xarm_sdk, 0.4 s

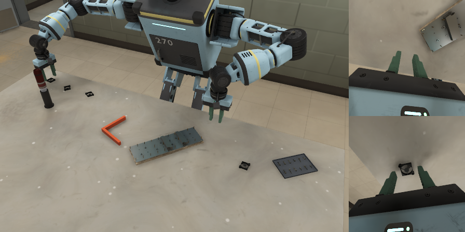R 347 -671 32, 0 -1 -100, 99 -15 0, 54. L 398 332 107, -1 0 -100, 1 -100 0, 30. Base. Camera 1347 579 921, -70 -33 -64, -42 91 0
right.set_servo_cartesian([346.8, -671.1, 31.7, -179.8, 0.5, 81.4])
right.set_gripper_position(419)
left.set_servo_cartesian([397.9, 332.1, 107.4, -179.7, 0.3, 0.4])
left.set_gripper_position(231)
base.move(0.0, 0.0, 0.0)

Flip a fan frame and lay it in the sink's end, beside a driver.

right.set_servo_cartesian([347.1, -671.0, 14.2, -179.9, 0.6, 81.3])
left.set_servo_cartesian([397.8, 332.2, 107.4, -179.7, 0.3, 0.4])
